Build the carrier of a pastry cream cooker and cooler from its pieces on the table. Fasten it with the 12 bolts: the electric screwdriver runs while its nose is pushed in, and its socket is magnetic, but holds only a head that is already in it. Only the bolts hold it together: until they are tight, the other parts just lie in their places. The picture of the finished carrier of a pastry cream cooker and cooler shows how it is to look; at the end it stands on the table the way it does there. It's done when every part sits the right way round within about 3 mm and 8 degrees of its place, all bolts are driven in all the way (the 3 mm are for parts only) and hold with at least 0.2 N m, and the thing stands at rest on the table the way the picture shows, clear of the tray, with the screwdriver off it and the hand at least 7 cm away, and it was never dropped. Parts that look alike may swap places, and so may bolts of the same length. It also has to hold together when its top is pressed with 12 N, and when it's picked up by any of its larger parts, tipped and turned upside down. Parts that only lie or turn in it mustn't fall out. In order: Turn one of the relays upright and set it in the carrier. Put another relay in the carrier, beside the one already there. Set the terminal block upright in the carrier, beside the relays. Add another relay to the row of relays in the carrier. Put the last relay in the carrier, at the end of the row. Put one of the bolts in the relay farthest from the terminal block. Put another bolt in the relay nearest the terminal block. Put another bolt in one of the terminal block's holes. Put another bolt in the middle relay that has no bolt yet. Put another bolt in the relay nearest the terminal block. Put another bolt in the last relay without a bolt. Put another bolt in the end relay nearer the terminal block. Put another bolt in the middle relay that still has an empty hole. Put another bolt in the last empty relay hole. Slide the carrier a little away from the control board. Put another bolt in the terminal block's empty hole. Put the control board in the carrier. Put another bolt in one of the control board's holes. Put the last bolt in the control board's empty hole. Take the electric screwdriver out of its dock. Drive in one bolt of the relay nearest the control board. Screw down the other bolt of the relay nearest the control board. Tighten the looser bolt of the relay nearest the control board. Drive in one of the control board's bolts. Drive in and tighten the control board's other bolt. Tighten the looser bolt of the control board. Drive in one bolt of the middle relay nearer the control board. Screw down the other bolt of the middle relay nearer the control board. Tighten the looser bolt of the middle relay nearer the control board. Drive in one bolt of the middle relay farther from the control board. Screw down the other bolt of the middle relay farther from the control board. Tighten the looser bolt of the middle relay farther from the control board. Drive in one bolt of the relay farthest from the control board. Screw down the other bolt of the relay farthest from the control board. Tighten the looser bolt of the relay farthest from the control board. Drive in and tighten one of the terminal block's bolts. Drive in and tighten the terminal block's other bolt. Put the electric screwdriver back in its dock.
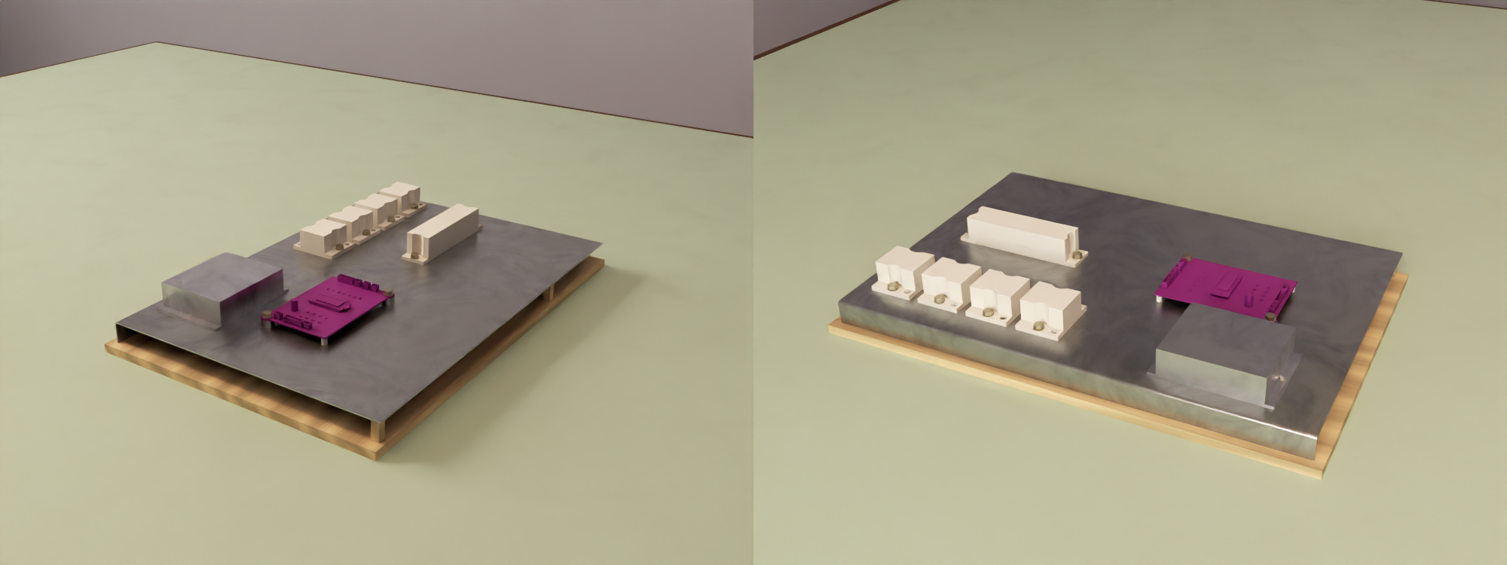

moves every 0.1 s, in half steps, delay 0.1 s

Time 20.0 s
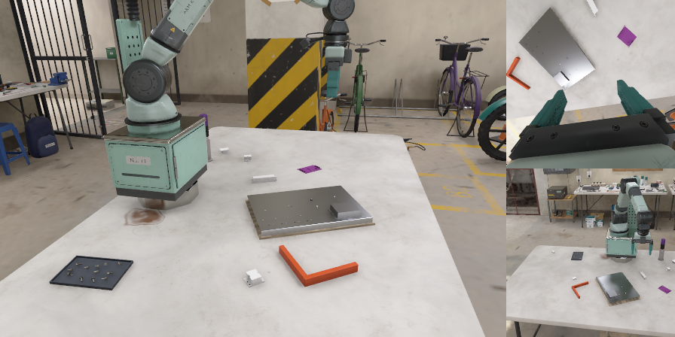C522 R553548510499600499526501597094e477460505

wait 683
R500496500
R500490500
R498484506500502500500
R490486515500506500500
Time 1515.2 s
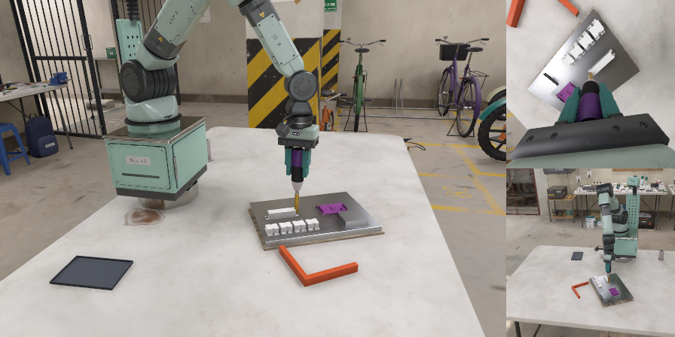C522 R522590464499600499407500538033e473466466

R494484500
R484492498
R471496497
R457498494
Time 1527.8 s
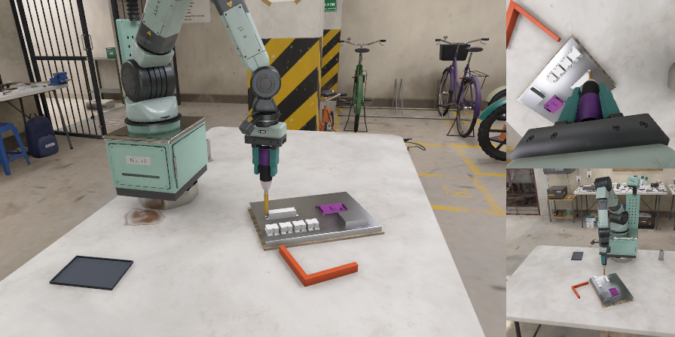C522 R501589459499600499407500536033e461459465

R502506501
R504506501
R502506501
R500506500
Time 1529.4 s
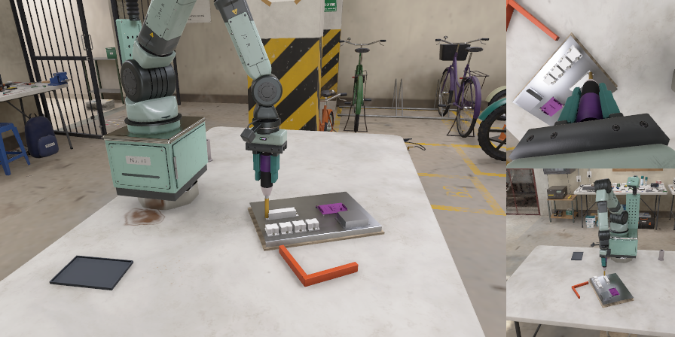C522 R502593460499600500406499535033e465462464

R500506500
R500508500
hold
R500508500
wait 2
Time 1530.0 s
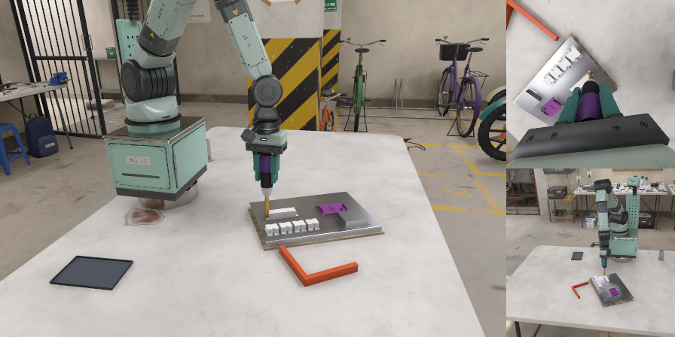C522 R502593460499600500406499535033e465462464

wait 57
R500500500
R500490500
R500474500
R500458504
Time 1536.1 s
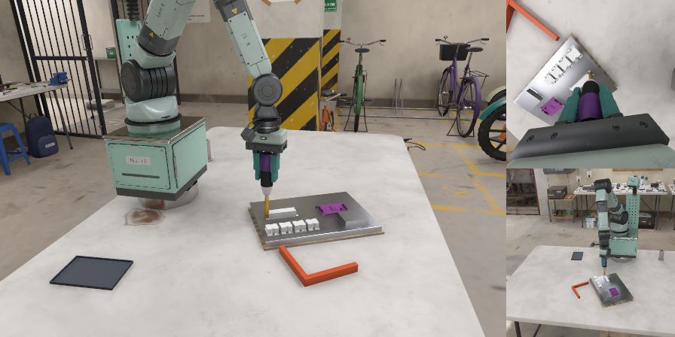C522 R502592459499600500406499535033e464461464

R502442516
R506436533
R512438556
R516446579
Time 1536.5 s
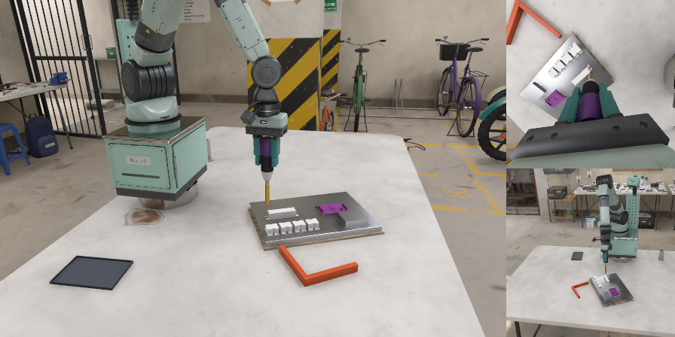C522 R502581463499600499406500535033e457455469

R519456594
R519466598
R518472597
R515474598
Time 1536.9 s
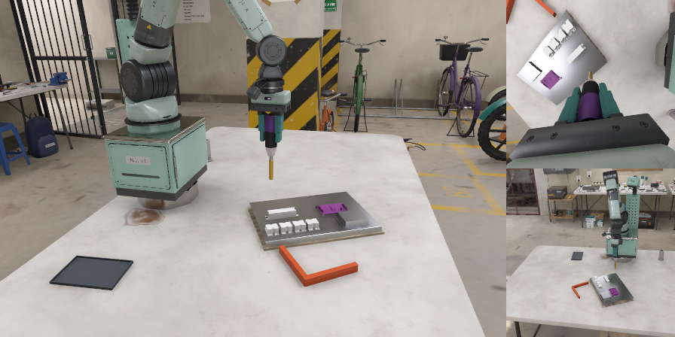C522 R506572482499600499406500535033e455450480

R510476601
R503476602
R493478605
R486482602
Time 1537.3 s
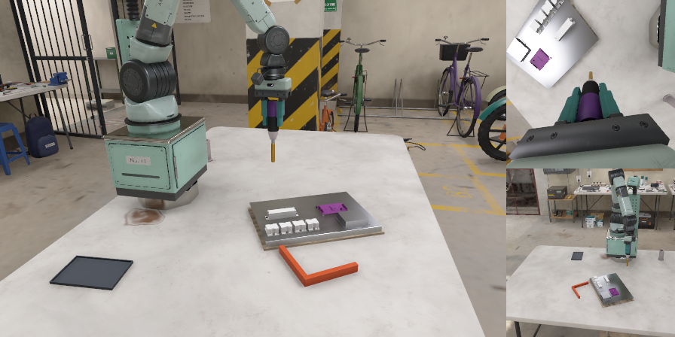C522 R508567503499600499406500535033e455448490

R476484600
R470486598
R466488598
R465492594
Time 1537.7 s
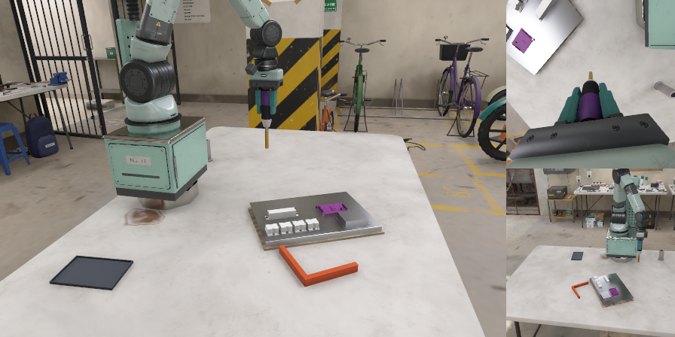C522 R504563525500600499406500535033e453447498

R460492592
R454492594
R449494592
R446496588
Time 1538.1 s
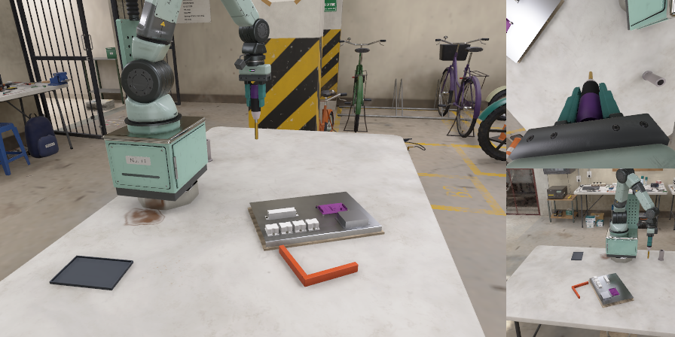C522 R495562545500600499406500535033e452446505

R443498585
R438500585
R432502579
R426506574
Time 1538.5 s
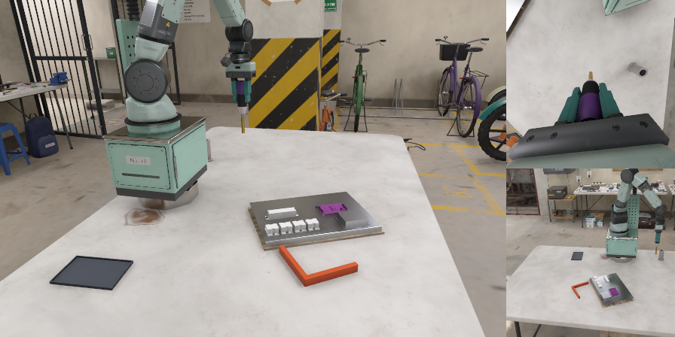C522 R482562564500600499406501535033e452447513

R421510564
R416514559
R411514555
R413514552
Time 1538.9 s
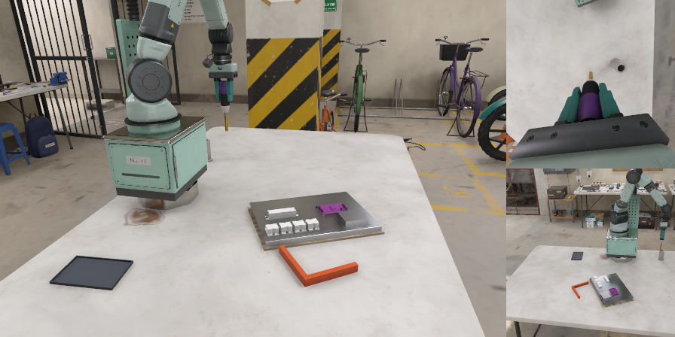C522 R465564578501600499406501535033e451448522

R420516546
R431518539
R451524526
R469526518
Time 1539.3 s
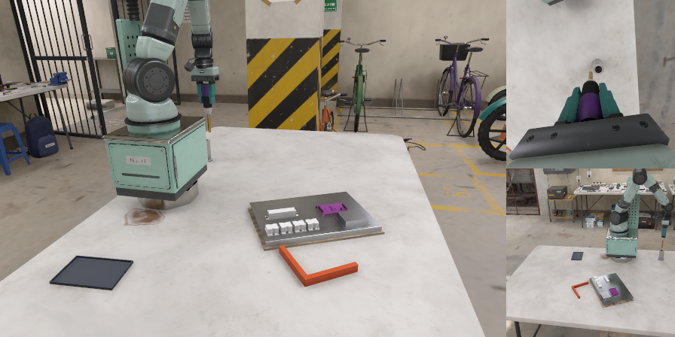C522 R448568588501600499406501535033e449450532

R486520507
R497512503
hold
hold
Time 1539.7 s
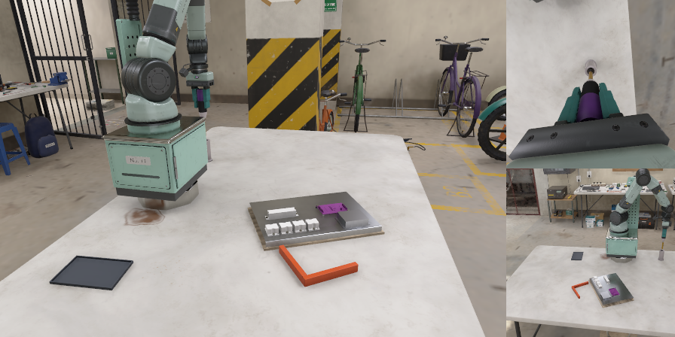C522 R444572591500600499406501535033e450453537

hold
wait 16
R500500500
R500508500
R500516500
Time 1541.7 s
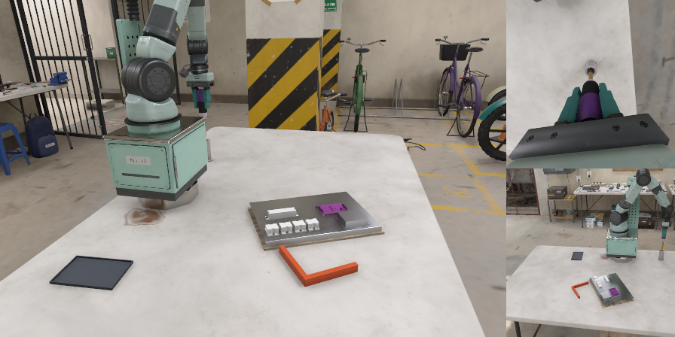C522 R444573591500600499406501535033e450453537

R500530500
R500542500
R499548497
R501550498
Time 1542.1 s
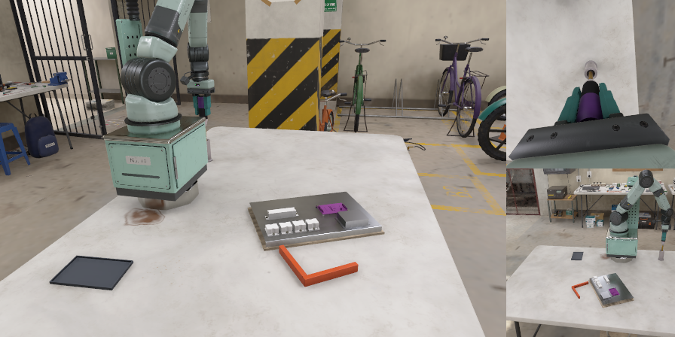C522 R444581591500600499406501535033e452456542

R500548500
R500546500
R500540500
R500532500
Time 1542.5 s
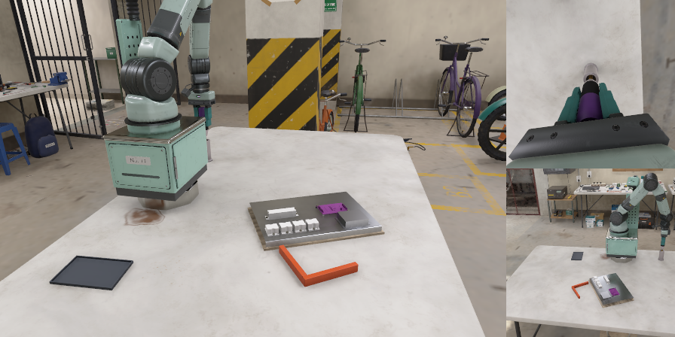C522 R444591590500600499406501535033e453461550

R500522500
R500516500
R500512500
R500508500
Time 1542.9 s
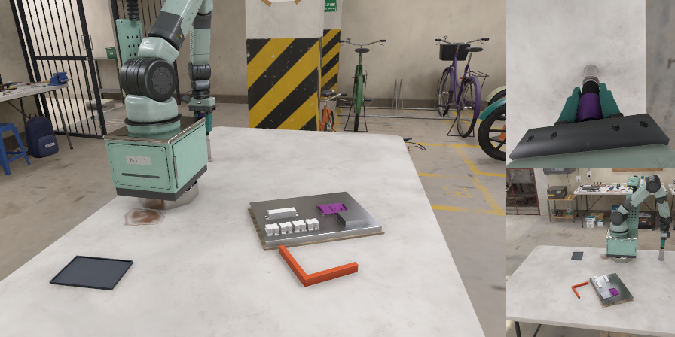C522 R444596591500600499406500535033e453464555

R500504500
hold
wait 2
Re487498506
hold
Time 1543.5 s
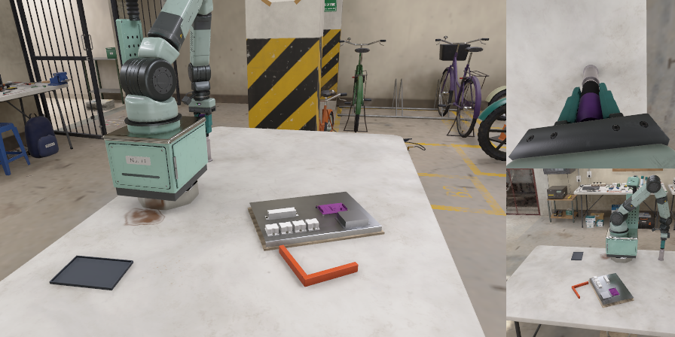C522 R444597591500600499406500535033e452465556

hold
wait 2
R500502500500500500514
hold
hold
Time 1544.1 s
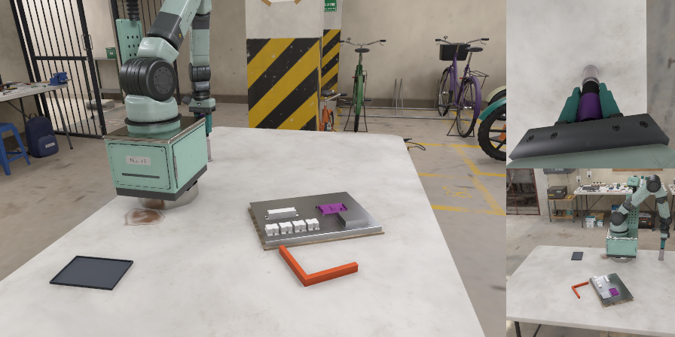C522 R444597591500600499406500535033e451465556

hold
hold
R500494500
R500484500
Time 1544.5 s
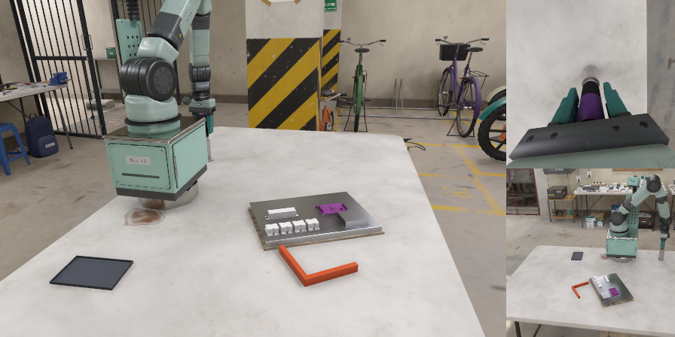C522 R444597591500600499406500535047e451465557

R498470499
R498456499
R498440499
R498428499
